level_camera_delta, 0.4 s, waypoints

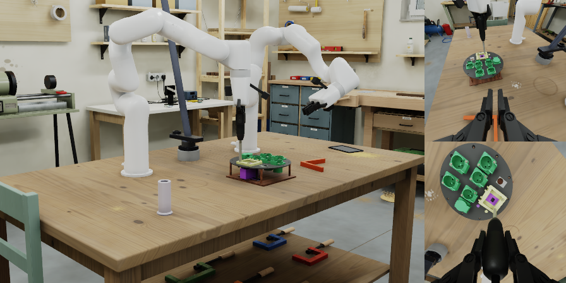R 107 256 1879, 2 100 -1, -17 -1 -99, 31. L 407 256 2129, -78 44 -44, -49 0 87, 8. Camera 498, 0 18 98, 100 0 0

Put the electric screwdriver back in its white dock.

R499490501500499501469 L500500500500500499501
